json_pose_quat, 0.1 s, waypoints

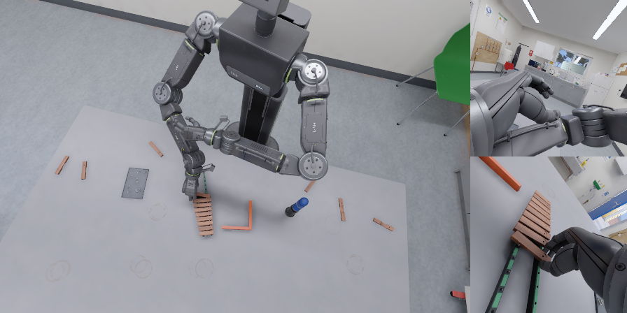R 548 5 33, 0 -6 -100, 92 39 -2, 12, tips 14 29 104, 20 53 105, 5 53 105, -8 36 47, -18 35 43. L 396 -121 346, -35 -89 -29, -83 44 -35, 32, tips 12 -17 104, 20 -62 106, 6 -62 105, -8 -34 55, -18 -33 50. Base. Camera 728 272 1137, -36 -17 -92, -53 85 5
{"right": {"position": [0.548, 0.005, 0.033], "rotation": [0.019, 0.552, 0.833, -0.026], "gripper": 0.012, "thumb": [0.014, 0.029, 0.104], "index": [0.020, 0.053, 0.105], "middle": [0.005, 0.053, 0.105], "ring": [-0.008, 0.036, 0.047], "little": [-0.018, 0.035, 0.043]}, "left": {"position": [0.396, -0.121, 0.346], "rotation": [0.421, 0.322, -0.735, 0.422], "gripper": 0.032, "thumb": [0.012, -0.017, 0.104], "index": [0.020, -0.062, 0.106], "middle": [0.006, -0.062, 0.105], "ring": [-0.008, -0.034, 0.055], "little": [-0.018, -0.033, 0.050]}, "base": [0.000, 0.000, 0.000]}

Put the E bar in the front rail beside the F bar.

{"right": {"position": [0.547, 0.005, 0.033], "rotation": [0.019, 0.551, 0.834, -0.020], "gripper": 0.000, "thumb": [0.014, 0.030, 0.103], "ring": [-0.008, 0.036, 0.046], "little": [-0.017, 0.034, 0.044]}, "left": {"position": [0.397, -0.121, 0.346], "rotation": [0.421, 0.323, -0.735, 0.421], "ring": [-0.008, -0.034, 0.054], "little": [-0.017, -0.033, 0.049]}, "base": [0.000, 0.000, 0.001]}
